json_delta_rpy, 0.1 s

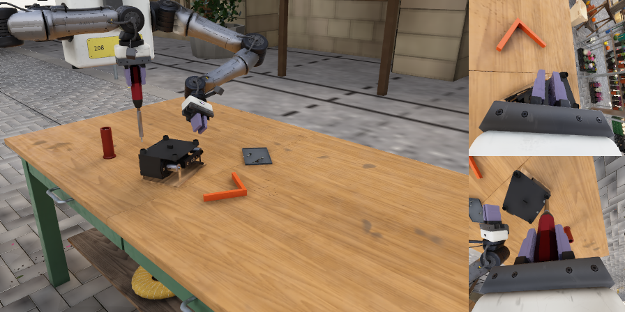R 450 -81 1091, -1 0 -100, -22 -97 0, 30. L 504 99 921, 78 -37 -51, -8 -86 51, 11. Base. Camera 1633 -539 1363, -76 52 -39, 57 82 -2

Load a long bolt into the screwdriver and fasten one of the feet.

{"right": {"position": {"x": -0.6, "y": 0.0, "z": -2.2}, "grip": 0.00}, "left": {"position": {"x": -1.8, "y": 14.6, "z": -3.7}, "rotation": {"roll": -3.6, "pitch": 6.3, "yaw": 3.5}}}
